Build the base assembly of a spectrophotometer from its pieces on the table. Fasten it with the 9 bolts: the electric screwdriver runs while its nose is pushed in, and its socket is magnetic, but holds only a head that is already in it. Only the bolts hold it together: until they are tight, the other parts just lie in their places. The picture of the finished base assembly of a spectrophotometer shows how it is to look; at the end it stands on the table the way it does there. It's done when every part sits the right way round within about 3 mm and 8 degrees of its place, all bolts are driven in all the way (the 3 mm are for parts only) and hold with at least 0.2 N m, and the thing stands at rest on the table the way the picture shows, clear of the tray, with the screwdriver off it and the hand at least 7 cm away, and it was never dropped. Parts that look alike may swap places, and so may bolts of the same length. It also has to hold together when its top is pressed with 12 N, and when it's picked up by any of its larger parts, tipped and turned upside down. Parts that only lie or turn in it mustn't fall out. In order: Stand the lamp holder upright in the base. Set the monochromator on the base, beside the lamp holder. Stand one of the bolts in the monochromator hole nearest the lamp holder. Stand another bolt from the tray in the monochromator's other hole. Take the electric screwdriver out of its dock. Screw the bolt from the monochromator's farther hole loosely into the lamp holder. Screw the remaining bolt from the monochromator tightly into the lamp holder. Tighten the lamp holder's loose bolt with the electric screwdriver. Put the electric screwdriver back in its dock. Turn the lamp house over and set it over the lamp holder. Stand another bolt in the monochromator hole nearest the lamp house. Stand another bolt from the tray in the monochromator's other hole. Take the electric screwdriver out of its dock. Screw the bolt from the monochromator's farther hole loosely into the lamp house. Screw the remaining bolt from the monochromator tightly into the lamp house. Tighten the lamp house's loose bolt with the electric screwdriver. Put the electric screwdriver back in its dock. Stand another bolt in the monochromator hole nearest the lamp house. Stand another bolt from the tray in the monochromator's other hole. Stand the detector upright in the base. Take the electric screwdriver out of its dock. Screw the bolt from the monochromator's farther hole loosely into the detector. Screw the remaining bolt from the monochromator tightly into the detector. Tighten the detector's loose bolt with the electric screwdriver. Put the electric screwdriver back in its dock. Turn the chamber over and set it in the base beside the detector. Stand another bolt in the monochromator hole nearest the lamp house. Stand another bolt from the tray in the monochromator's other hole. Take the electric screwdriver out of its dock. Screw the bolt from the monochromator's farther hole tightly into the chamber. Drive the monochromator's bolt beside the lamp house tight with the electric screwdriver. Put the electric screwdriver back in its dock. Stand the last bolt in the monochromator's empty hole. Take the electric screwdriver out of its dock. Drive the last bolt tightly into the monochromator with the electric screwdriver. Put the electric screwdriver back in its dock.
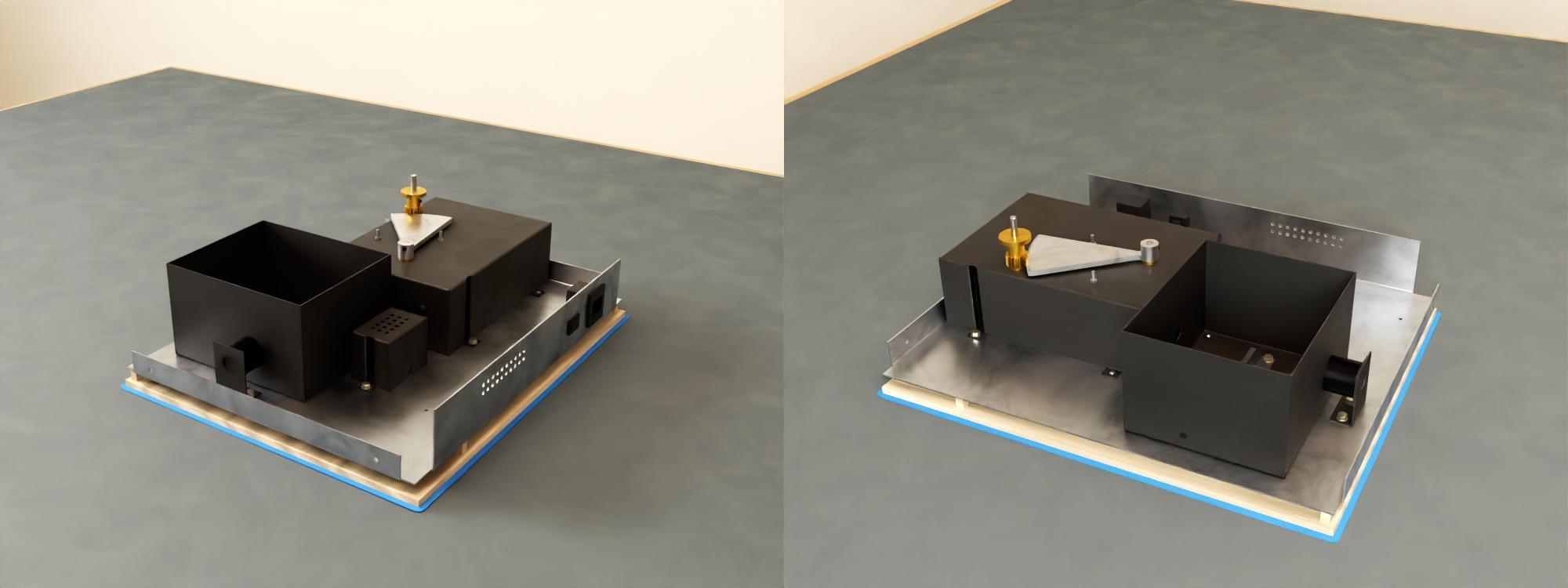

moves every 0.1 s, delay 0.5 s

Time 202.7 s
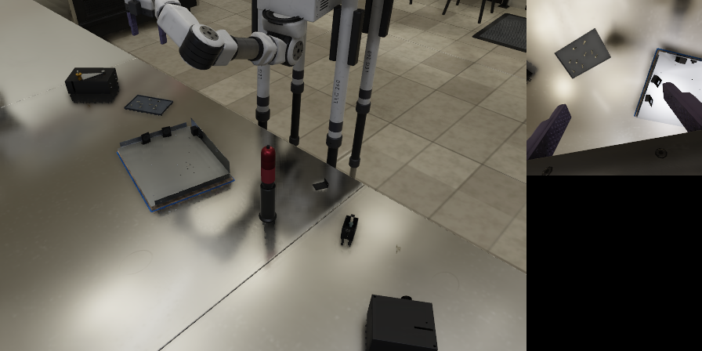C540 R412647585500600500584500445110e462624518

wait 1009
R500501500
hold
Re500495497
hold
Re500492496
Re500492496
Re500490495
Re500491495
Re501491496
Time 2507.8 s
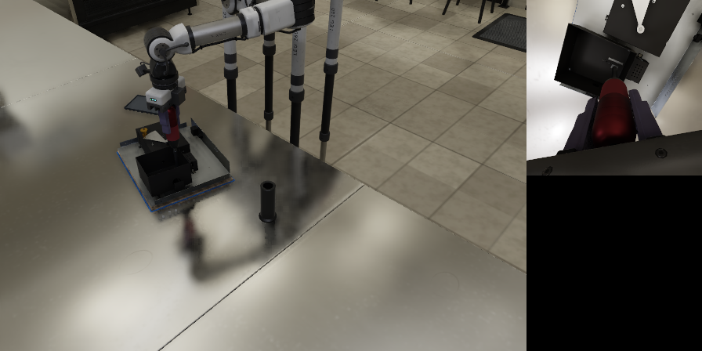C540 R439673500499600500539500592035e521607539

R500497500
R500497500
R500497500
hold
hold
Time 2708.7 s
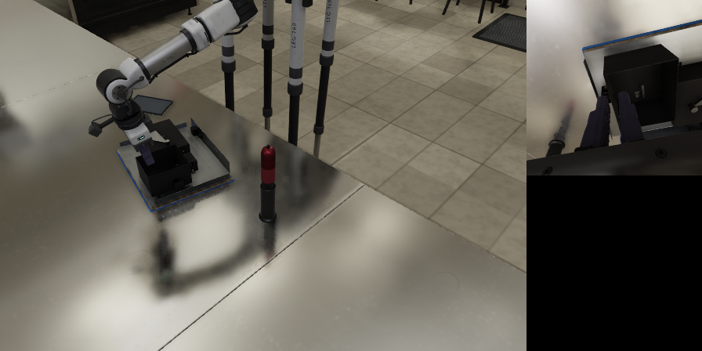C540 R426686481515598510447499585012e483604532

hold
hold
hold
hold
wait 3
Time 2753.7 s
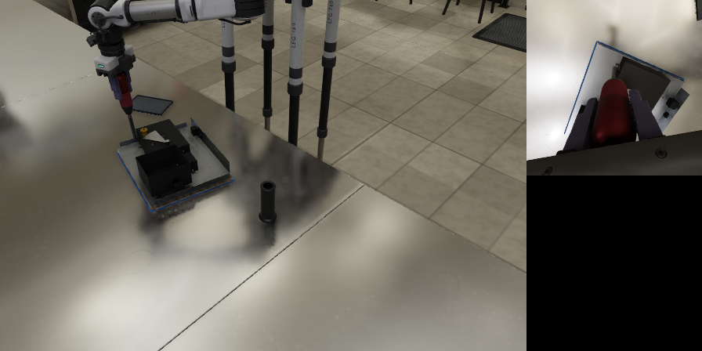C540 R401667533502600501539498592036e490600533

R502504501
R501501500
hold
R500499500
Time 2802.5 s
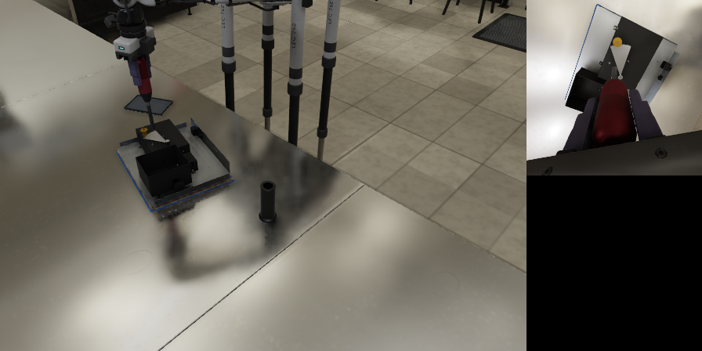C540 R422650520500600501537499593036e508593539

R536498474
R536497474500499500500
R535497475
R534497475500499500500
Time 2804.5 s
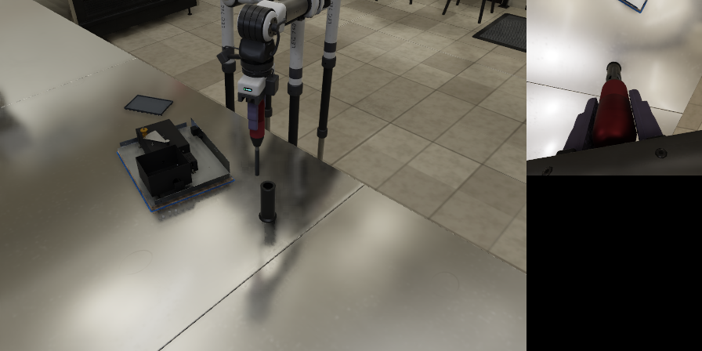C540 R497648467498600501532500595036e532601550

hold
hold
hold
hold
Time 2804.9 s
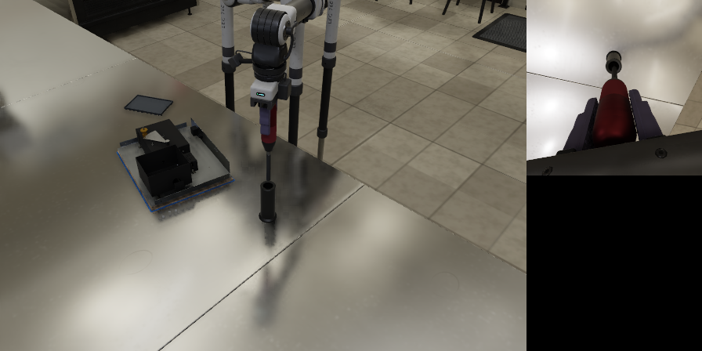C540 R504648463499600501531500595036e531601548

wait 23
R500499500
R500500499
R499503499
R499509500
R500516501
R501523500
R500527500
R500530501
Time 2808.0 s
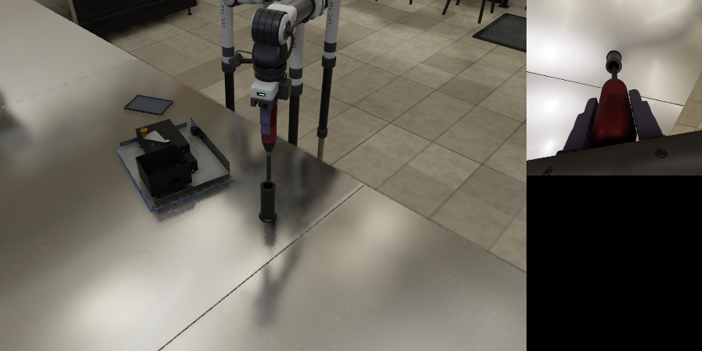C540 R504648463499600500531500595036e531601548

R500531501
R501528500
R501523500
R500518500
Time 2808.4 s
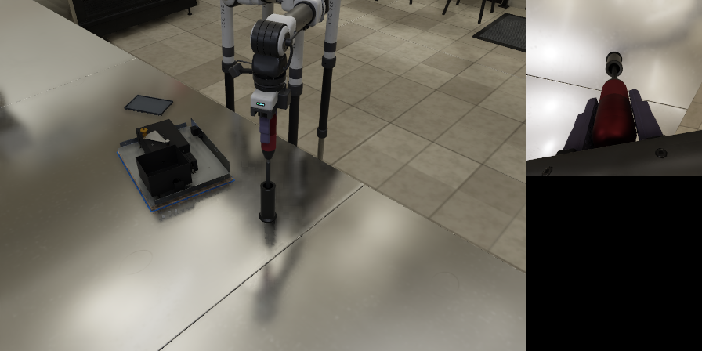C540 R504654463499600500531500595036e532605548

R500512500
R499506500
R499503500
R500501500
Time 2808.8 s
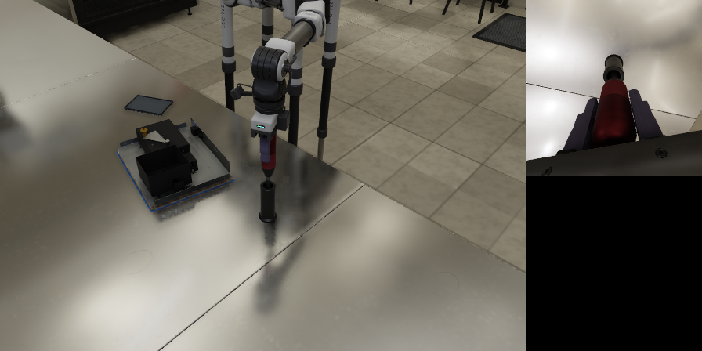C540 R504669463499600500531500595036e533611548

hold
hold
hold
hold
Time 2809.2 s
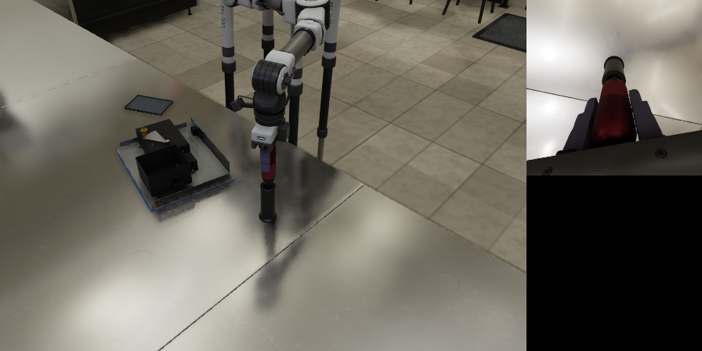C540 R504675463499600500531500595036e533615548

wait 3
R500499500
R500501500e500506500
R500504500
R500507500
R500507500e500508500
R500507501
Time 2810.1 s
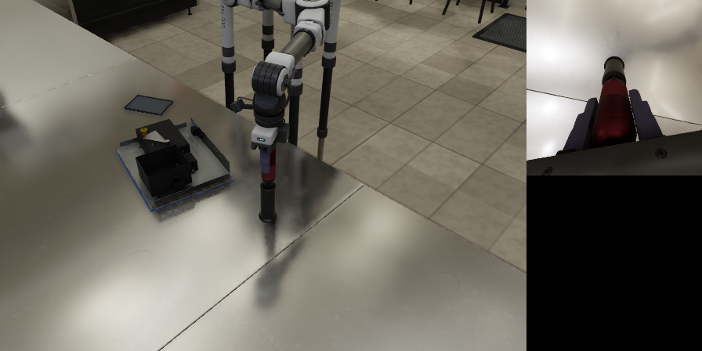C540 R504676463499600500531500595036e533615548

R500499500
hold
hold
hold
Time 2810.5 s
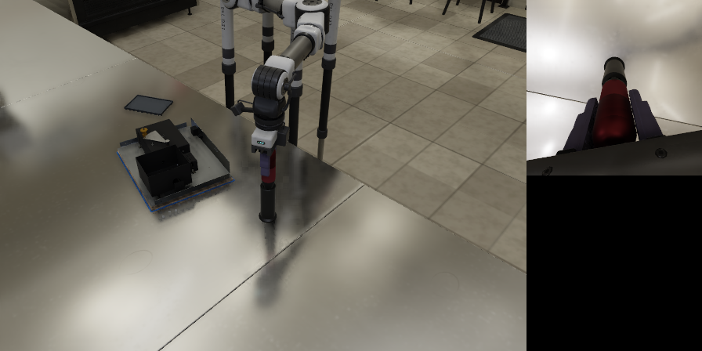C540 R504678463499600500531500595036e533617548

hold
hold
hold
hold
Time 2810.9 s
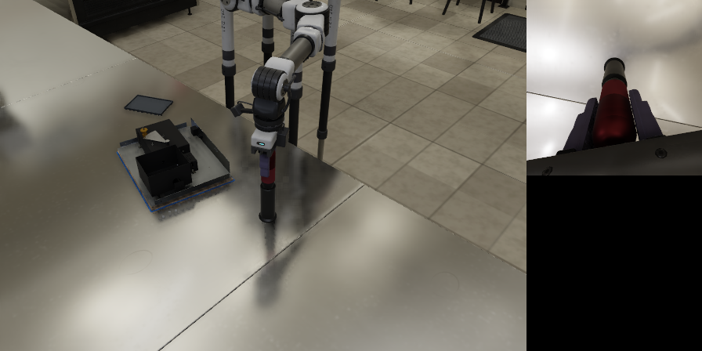C540 R504678463499600500531500595036e533619548

hold
hold
hold
hold
hold
hold
hold
R500500500
R500501500
R500502500
hold
hold
hold
hold
hold
hold
hold
hold
R500503500500500500524
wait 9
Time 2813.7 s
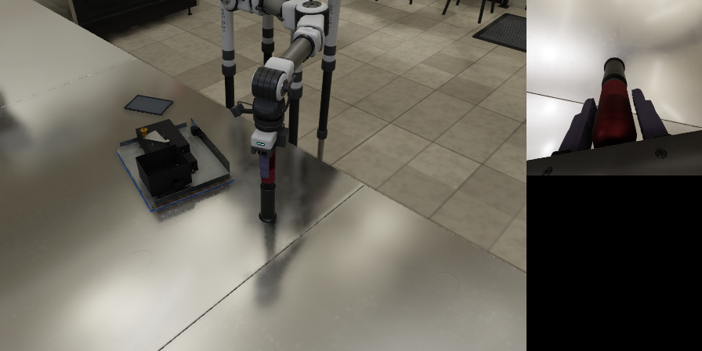C540 R504679463499600500531500595050e533619548

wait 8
R500499500
R500496500
R500491500
R500483500
R500475500
R500469500
R500467500
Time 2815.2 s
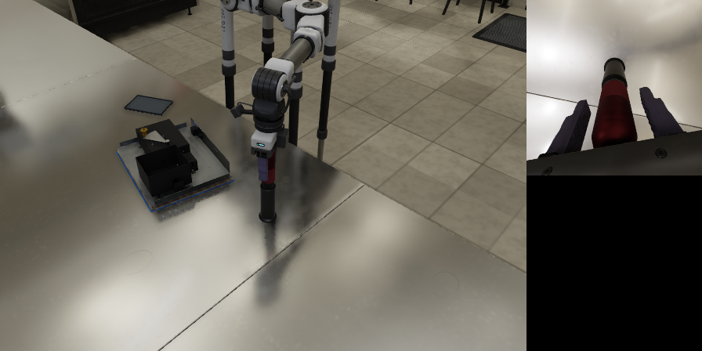C540 R504679463499600500531500595060e533619548

R499469500
R499473500
R500481500
R501488500
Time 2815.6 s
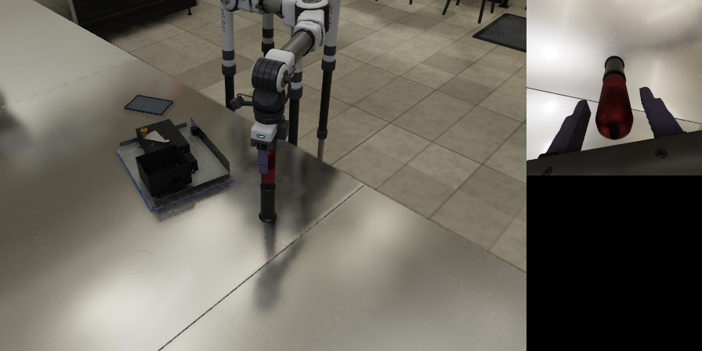C540 R504674463499600500531500595060e533616548

R501494500
R500498500
hold
hold
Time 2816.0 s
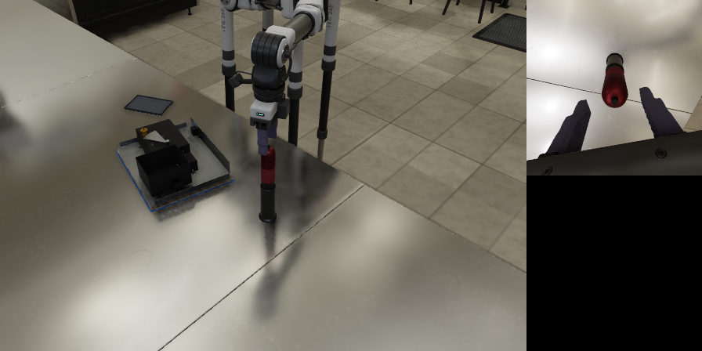C540 R503660463499600500531500595060e532609548

hold
hold
hold
hold
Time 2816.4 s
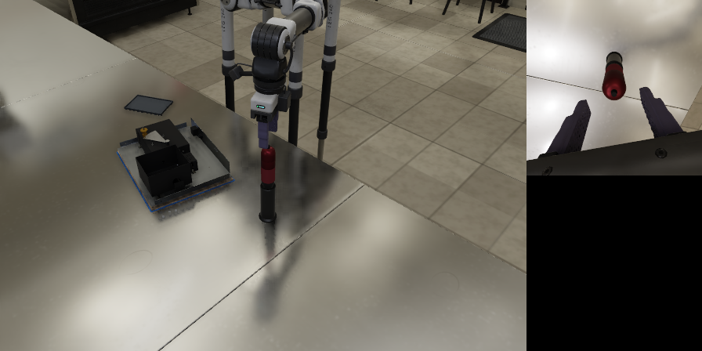C540 R504655463499600500531500595060e531607548

hold
hold
hold
hold
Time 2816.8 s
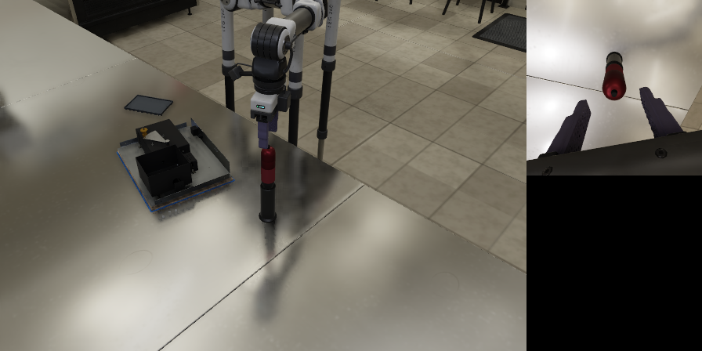C540 R504655463499600500531500595060e531607548

hold
hold
hold
hold
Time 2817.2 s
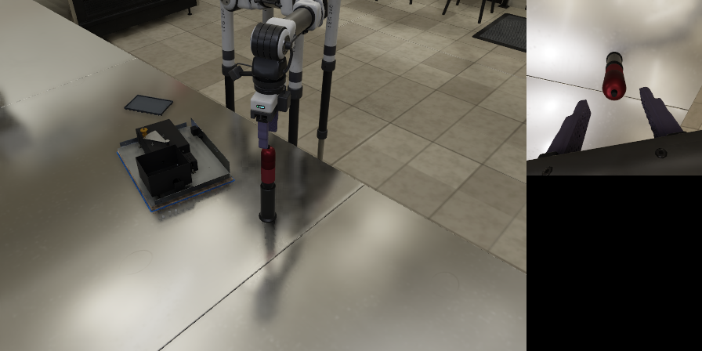C540 R504655463499600500531500595060e531607548

done
